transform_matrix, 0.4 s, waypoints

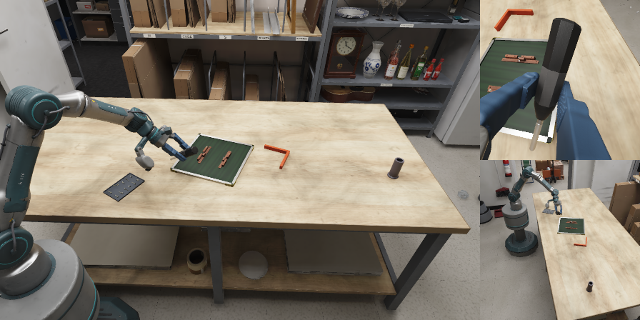R 519 -445 118, -3 -70 -72, -89 34 -30, 33. Base. Camera -473 -708 926, 77 2 -63, 3 -100 1
matrix: -0.456 -0.890 -0.025 0.519 -0.631 0.343 -0.696 -0.445 0.628 -0.302 -0.717 0.118; gripper: 0.033
base: 0.000 0.000 0.000

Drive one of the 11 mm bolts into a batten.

matrix: -0.546 -0.838 -0.018 0.418 -0.737 0.491 -0.464 -0.321 0.398 -0.240 -0.886 0.072; gripper: 0.001
